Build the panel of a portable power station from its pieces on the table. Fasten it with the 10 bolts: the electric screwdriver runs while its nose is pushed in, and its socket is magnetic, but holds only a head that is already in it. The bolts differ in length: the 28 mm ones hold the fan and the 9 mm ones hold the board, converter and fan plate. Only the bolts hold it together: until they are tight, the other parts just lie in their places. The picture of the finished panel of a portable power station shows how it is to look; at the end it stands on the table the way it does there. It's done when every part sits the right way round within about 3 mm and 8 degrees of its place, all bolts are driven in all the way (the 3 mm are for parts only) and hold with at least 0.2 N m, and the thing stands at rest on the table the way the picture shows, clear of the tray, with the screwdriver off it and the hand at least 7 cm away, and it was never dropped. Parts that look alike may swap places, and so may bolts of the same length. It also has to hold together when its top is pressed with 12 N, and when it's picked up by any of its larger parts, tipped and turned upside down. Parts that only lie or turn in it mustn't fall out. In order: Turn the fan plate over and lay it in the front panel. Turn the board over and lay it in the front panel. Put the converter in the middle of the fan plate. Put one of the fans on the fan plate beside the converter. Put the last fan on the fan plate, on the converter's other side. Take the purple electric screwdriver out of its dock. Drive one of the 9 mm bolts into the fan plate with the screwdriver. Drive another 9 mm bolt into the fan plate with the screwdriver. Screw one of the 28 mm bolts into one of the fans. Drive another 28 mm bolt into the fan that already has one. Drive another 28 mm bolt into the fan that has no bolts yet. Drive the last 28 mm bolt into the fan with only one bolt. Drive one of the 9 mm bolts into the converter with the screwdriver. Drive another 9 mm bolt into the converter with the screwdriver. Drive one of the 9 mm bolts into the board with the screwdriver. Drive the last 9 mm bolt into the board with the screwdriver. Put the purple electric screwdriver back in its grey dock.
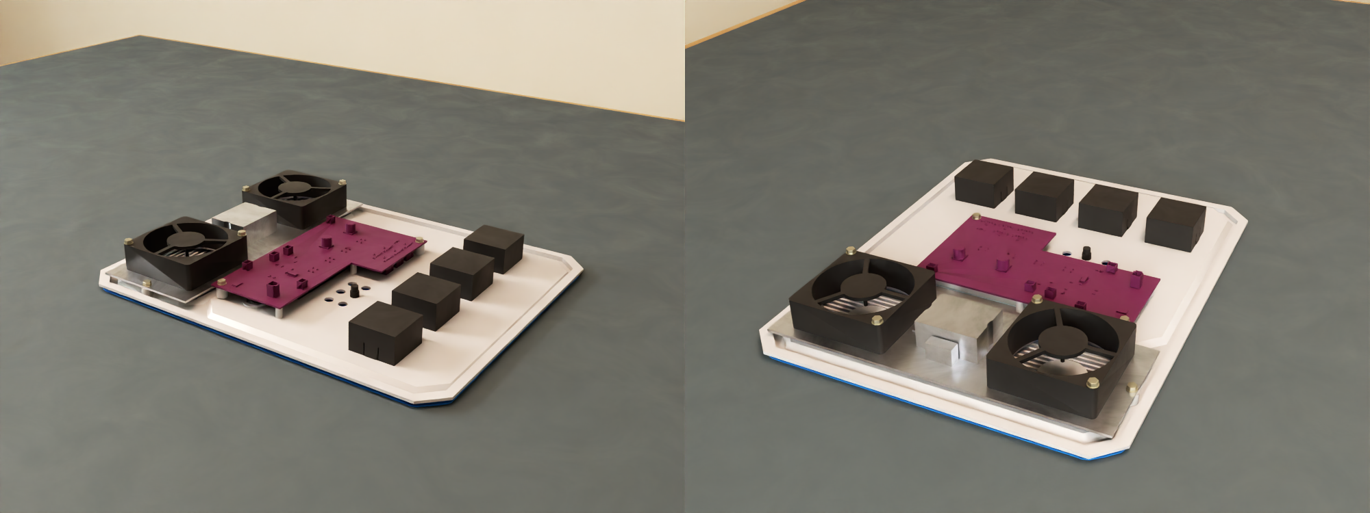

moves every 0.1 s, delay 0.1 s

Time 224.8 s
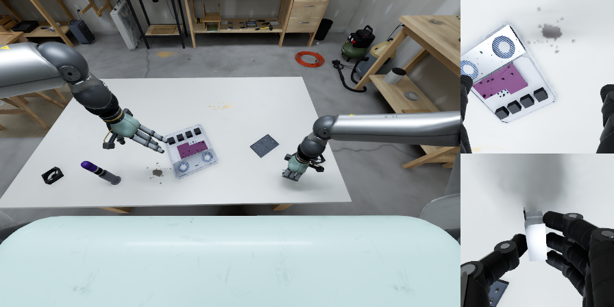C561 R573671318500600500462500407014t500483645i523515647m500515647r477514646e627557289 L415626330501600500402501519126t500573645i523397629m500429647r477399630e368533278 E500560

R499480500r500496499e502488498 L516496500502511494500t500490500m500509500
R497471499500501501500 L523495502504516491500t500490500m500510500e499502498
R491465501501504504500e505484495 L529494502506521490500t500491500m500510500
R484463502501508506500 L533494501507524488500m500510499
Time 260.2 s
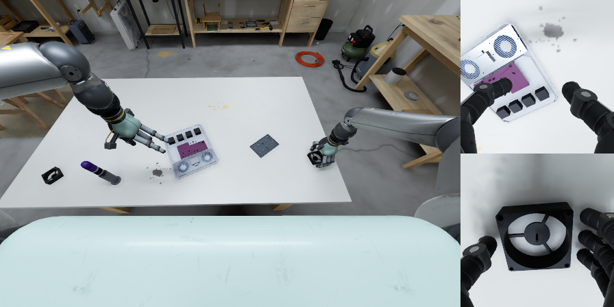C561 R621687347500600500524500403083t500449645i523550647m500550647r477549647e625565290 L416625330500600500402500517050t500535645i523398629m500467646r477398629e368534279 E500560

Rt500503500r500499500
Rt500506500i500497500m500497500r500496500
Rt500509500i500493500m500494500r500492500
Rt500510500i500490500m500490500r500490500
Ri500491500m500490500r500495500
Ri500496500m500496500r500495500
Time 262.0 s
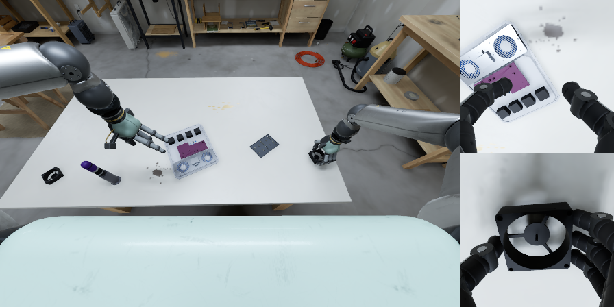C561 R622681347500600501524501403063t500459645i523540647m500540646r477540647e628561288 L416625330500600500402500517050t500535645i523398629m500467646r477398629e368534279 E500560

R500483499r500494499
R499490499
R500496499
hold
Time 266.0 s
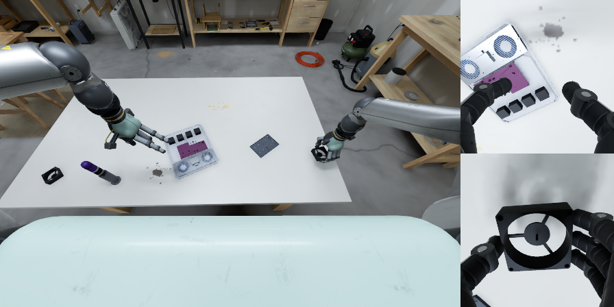C561 R622675347500600500524500403063t500459645i523540647m500540646r477540646e629558287 L416625330500600500402500517056t500537646i523399631m500464648r477399631e368534279 E500560

Lt500535500i500524515m500470501r500520513
Lt500531497i500522512m500473498r500518510
Lt500521496m500483497r500515507
Lt500509497m500489497
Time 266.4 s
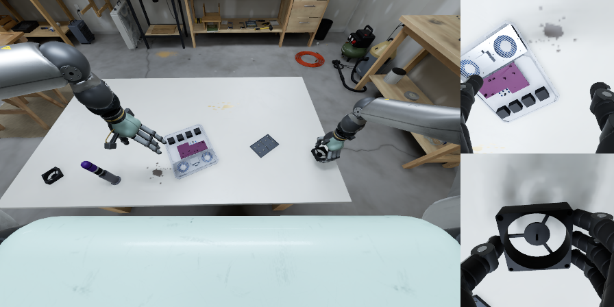C561 R622675347500600500524500403063t500459645i523540647m500540646r477540646e629558287 L416625330500600500402500517122t500571646i523424646m500431648r477421644e368534279 E500560

Rm500495500 Lt500505498i500502501
Lt500503499m500497499r500502501
hold
Lt500501500
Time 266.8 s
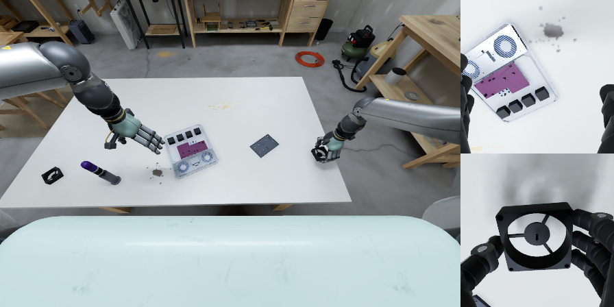C561 R622675347500600500524500403063t500459645i523540647m500540647r477540646e629558287 L416625330500600500402500517126t500576645i523426647m500426647r477426646e368534279 E500560

Lt500499500i500501500m500501500r500501500
R500495499 L502500499500500498500t500495500i500504500m500504500r500505500
R499491499 L506501500500501494500t500492500i500508500m500508500r500508500
R498482500500500501500 L512502501500502487500t500490500i500509500m500510500r500510500
R497473500 L519504503501504481500t500489500i500510500m500510500r500510500
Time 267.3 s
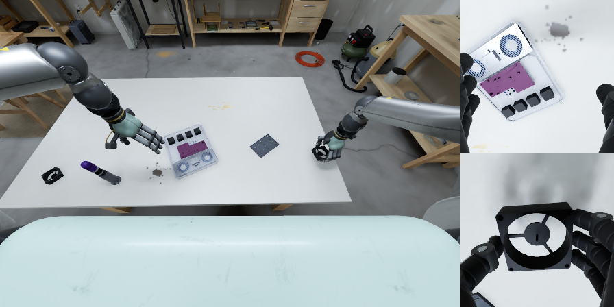C561 R621672347499600500524501403063t500459645i523540647m500540647r477540646e630556285 L419626331510600500402510519116t500568645i523434647m500434647r477434647e366536277 E500560

R491466499500500503500 L525505504502506475500t500491500i500510500m500510500r500510500
R482464498500499507500e505484493 L530506505503506471500t500493500i500511500m500510500r500510500
R473469497500498510500 L532506506504506470500t500494500i500510500m500510500r500505500
R466476496500497513500 L533507507504506470500t500494500i500504500m500504500r500505500
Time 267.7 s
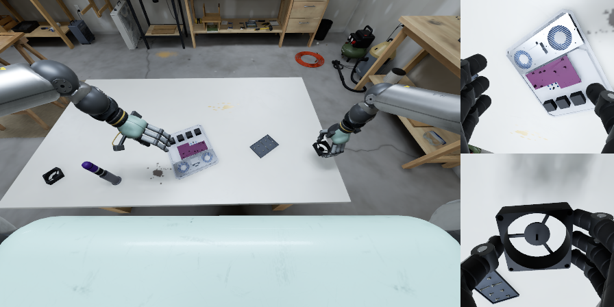C561 R614659347490599501525504403063t500459645i523540647m500540647r477540646e633552282 L433631334548588500416546528094t500559645i523447647m500447647r477446647e362544271 E500560

R462485495499497514500 L532508506504505470500t500493500i500503500m500503500r500505500
R460489496500497515500 L533507507505504469500t500501500i500501500r500503500
R460492496500497516500 L532507506506504469500t500498500i500504500m500505500r500504500
R461491497500497516500 L533506505507503469500t500493500i500507500m500507500r500506500
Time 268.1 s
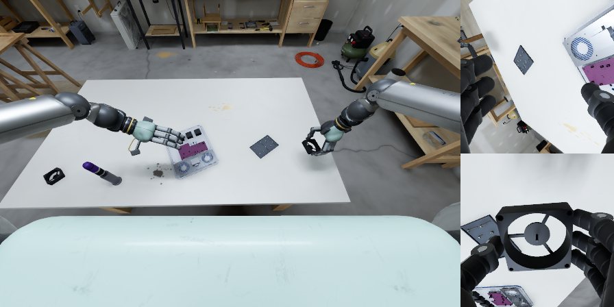C561 R596654346469595500528509404063t500459645i523540647m500540647r477540646e634553279 L448633337581558499446576537088t500556646i523450647m500450647r477449647e363553272 E500560

R462492497501498515500 L533506505507502470500t500491500r500506500
R461492497501498516500 L534507506507502470500t500500499i500498500m500497500r500498500
R461492495501497516500 L535508505507501471500t500501499r500496500
R460492496502497516500 L537507504506500474500m500496500
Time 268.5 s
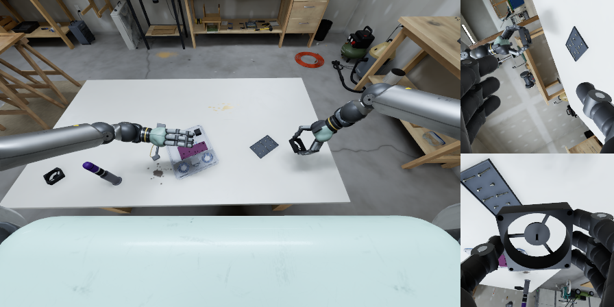C561 R579651345448585500528517406063t500459645i523540647m500540647r477540646e635556278 L463636339598519500484587546082t500552645i523452647m500452647r477451647e368569278 E500560

R460493496502498516500 L536505502505500482500
R461493496501498515500t500510499e498507503 L534503500503499490500e516527514
R462493497501498515500 L526501500501499496500
R462493497502498515500 L517499499
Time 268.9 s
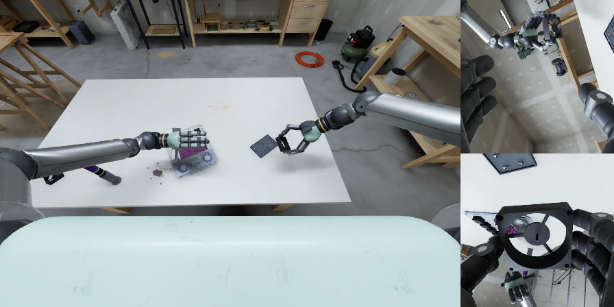C561 R561645344430571499527525407063t500459645i523540647m500540647r477540646e634557278 L477635340600501500499587550083t500552645i523450647m500450647r477450647e375579284 E500560

R461493496502498516500 L509498499
R460494495502498516500
R460494495502499515500
R460493496503499515500
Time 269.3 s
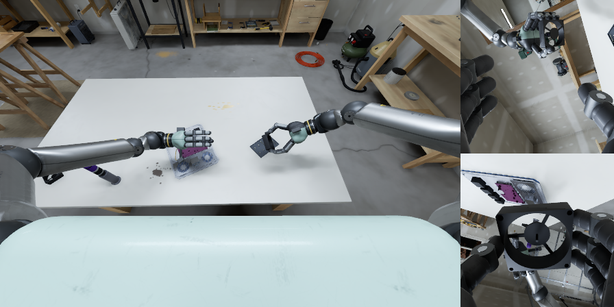C561 R543643343416554499522534409063t500459645i523540647m500540647r477540646e633564280 L479635340600501500499587550083t500552645i523450647m500450647r477450647e376580284 E500560

R459493496503499516500
R461493497503499516500
R462493497502499515500
R461494497502499515500
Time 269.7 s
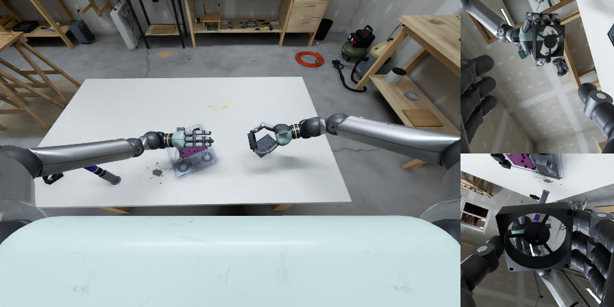C561 R526639342406533499516542411063t500459645i523540647m500540647r477540646e629573282 L479635340600501500499587549083t500552645i523450647m500450647r477450647e376580284 E500560

R460494497503500515500e483524509
R460494496503500516500
R464494496502500514500
R469495496502500512500
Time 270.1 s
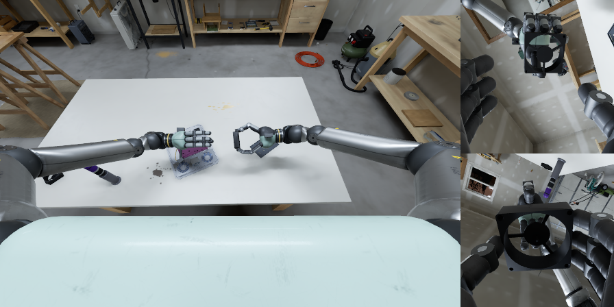C561 R508637341401511499507548412063t500459645i523540647m500540647r477540646e621585286 L479635340600501500499587549083t500552645i523450647m500450647r477450647e376580284 E500560

R477495498502501509500
R483496498501500507500
R490497499501500504500
hold
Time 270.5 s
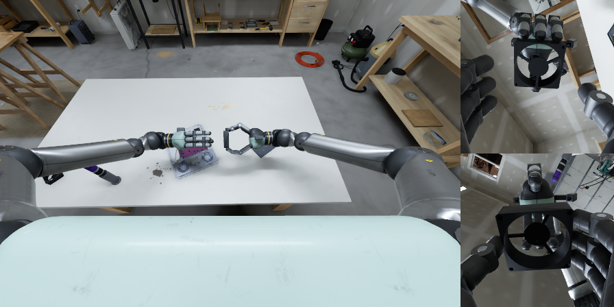C561 R500635341400501499501550413063t500459645i523540647m500540647r477540646e616591287 L480635340600501500499587549083t500552645i523450647m500450647r477450647e376580284 E500560

hold
hold
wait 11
L503499499
L507499499
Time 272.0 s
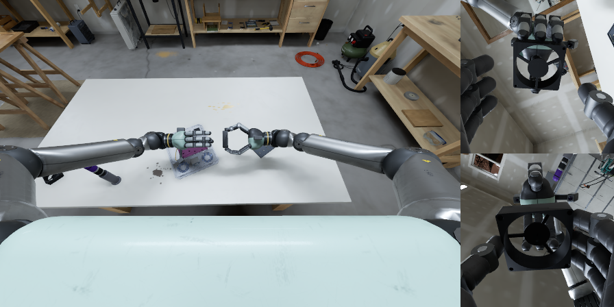C561 R500635341400501499501550413063t500459645i523540647m500540647r477540646e616591287 L480635340600501500499587549083t500552645i523450647m500450647r477450647e376580284 E500560

L514499500501499499500
L522499501
L525500501
L522500500
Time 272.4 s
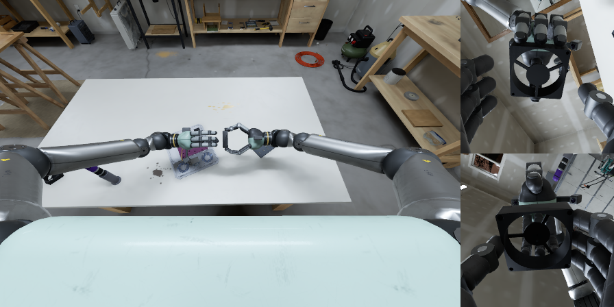C561 R500635341400501499501550413063t500459645i523540647m500540647r477540646e616591287 L488635341600500501500587550083t500552645i523450647m500450647r477450647e380583287 E500560

L516499499
L511498499
L505499500
L502499500
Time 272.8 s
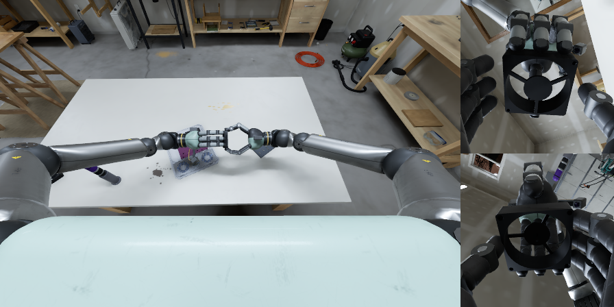C561 R500635341400501499501550413063t500459645i523540647m500540647r477540646e616591287 L493635341600500501500587550083t500552645i523450647m500450647r477450647e382584289 E500560

hold
L500499499
Lt500494500i500503500m500503500r500503500
Lt500491500i500506500m500506500r500507500
Lt500489500i500509500m500509500r500510500
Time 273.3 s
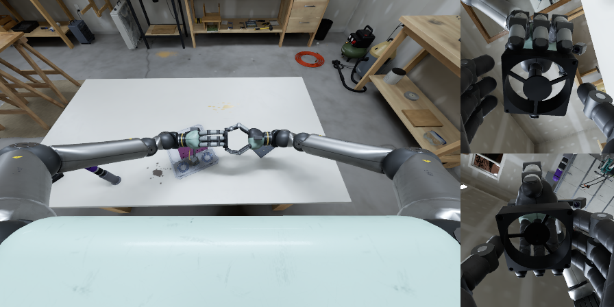C561 R500635341400501499501550413063t500459645i523540647m500540647r477540646e616591287 L493635341600500501500587550077t500548645i523453647m500453647r477453647e382584289 E500560

Lt500496500i500505500m500504500r500505500
Lt500500501i500500499m500501500r500501500
Lt500497500i500501500m500501500r500501500
Lt500490499i500506499m500506499r500506499
Li500506500r500506500
Lt500490499i500506500m500507500r500507500
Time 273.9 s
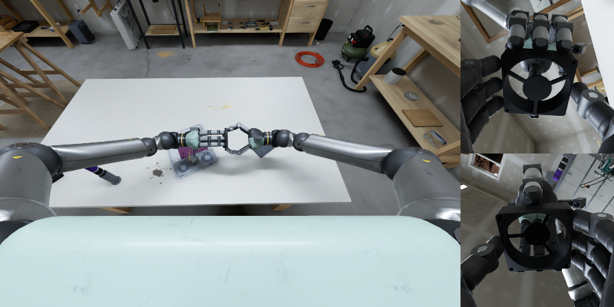C561 R500635341400501499501550413063t500459645i523540647m500540647r477540646e616591287 L493635341600500501500587550064t500541645i523459646m500460646r477460647e382584289 E500560

Lt500490499i500506500r500507500
hold
hold
Lt500489499
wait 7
Rt500508500i500495500m500496500r500495500
Rt500503500i500498500m500498500r500498500
Rt500499500i500501500m500501500r500501500
hold
Ri500501500m500501500r500501500
Rt500499500i500501500m500501500r500501500
Rt500497500i500503500m500503500r500503500
Rt500493500i500506500m500506500r500506500
Ri500506500m500506500r500506500
hold
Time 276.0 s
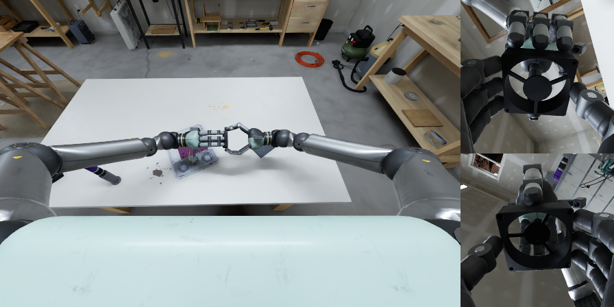C561 R500635341400501499501550413074t500453645i523545647m500545647r477545646e616591287 L493635341600500501500587550063t500541645i523460647m500460647r477460647e382584289 E500560

hold
Rt500499500
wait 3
R504499498
R510499498
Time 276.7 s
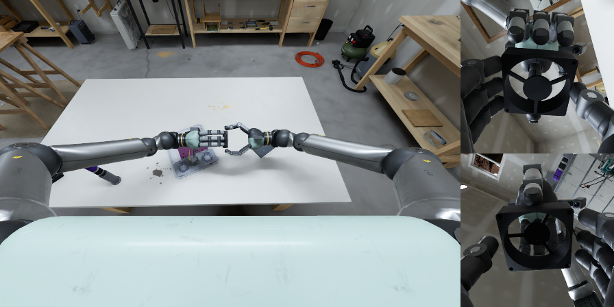C561 R501635341400501499501550413079t500451645i523548647m500548647r477548646e617591286 L493635341600500501500587550063t500541645i523460647m500460647r477460647e382584289 E500560

R518499499 L496499498
R526499499 L490500498
R535499498497500498500 L484502500503500507500m500506499
R542499497492500494500 L481505502506500515500
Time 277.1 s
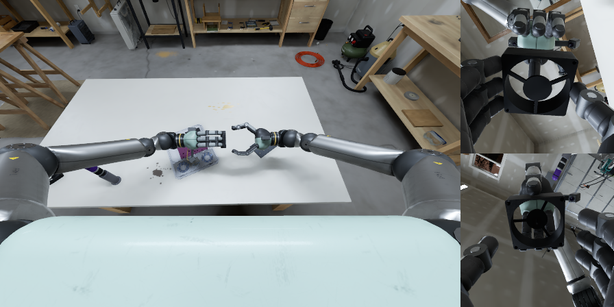C561 R512635340400502499502548412079t500451645i523548647m500548647r477548646e622587282 L489636341600504501496586552063t500541645i523460647m500460647r477460647e379581288 E500560

R543496497486501488500 L483507503508501522500
R540493497481503484500 L488509504509503527500t500490499
R535493496478504481500 L489510505510504530500
R530494495477505480500 L490511504510505530500e506461518
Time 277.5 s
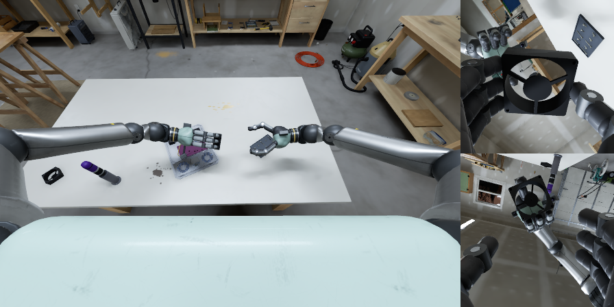C561 R529634339403524500505522403079t500451645i523548647m500548647r477548646e632574276 L483641343592540501468571563063t500541645i523460647m500460647r477460647e376565291 E500560

R528493496477507479500e512471494 L490511504509506530500
R527493496478509479500 L491510505508507530500
R527493495479511480500 L492510505508508530500
R527494494480513480500 L492513504507509530500
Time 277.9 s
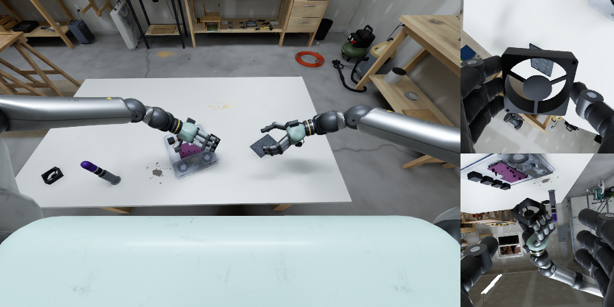C561 R543631337416555500489484402079t500451645i523548647m500548647r477548646e637563272 L477647346561579501449538577063t500541645i523460647m500460647r477460647e383550300 E500560

R528493495481514480500 L493512505505509530500e538481530
R527494495482515480500 L493512505504510530500
R527494495483516480500 L493516504503511529500
R527493496484517480500 L493520504502510528500
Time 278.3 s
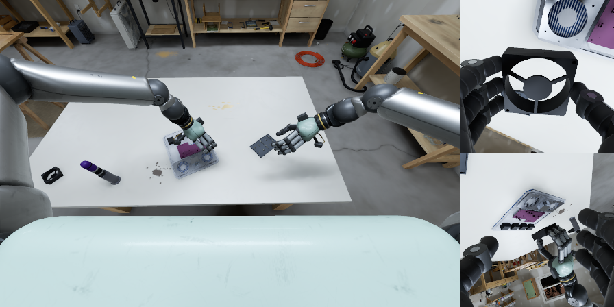C561 R555629335433575500463467413079t500451645i523548647m500548647r477548646e639556270 L473653348527596501451513586063t500541645i523460647m500460647r477460647e401541313 E500560

R526493495486518480500 L494527503502508523500
R525494494487520480500e496486509 L497533502501507518500e544522518
R524494495489521480500 L498537499500504510500
R523494496491521479500 L500536498
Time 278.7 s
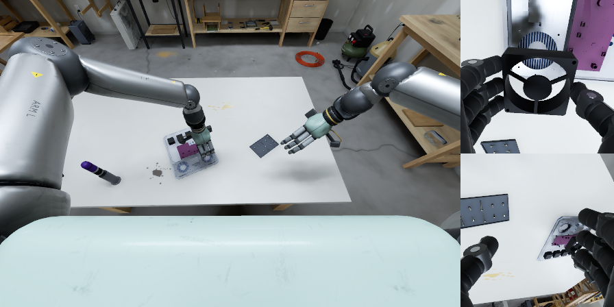C561 R567629333458591500430468436079t500451645i523548647m500548647r477548646e638552272 L470668350500600501458499591063t500541645i523460647m500460647r477460647e419549320 E500560

R524495496492522479500e492486514 L500528499
R525495496494523480500e491478515 L500516499
R524494497496522482500e491476514 L500506499500500500500
R520495497497519484500e489476515 L501501499
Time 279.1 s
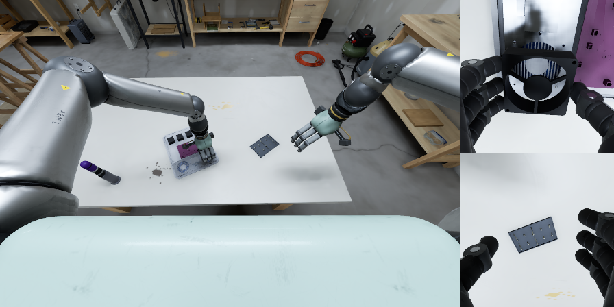C561 R579627332486599500407487467079t500451645i523548647m500548647r477548646e636544276 L471676350500600501458499591063t500541645i523460647m500460647r477460647e422555320 E500560

R516498496498514487500e490482512 L500502497
R509497498500509491500e492486508
R504498499500505495500
R501499498
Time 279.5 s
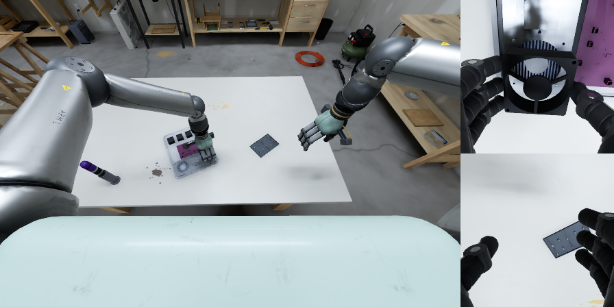C561 R585624331500600500402500483079t500451645i523548647m500548647r477548646e633536279 L471675350500600501458499591063t500541645i523460647m500460647r477460647e422554320 E500560

hold
hold
hold
hold
hold
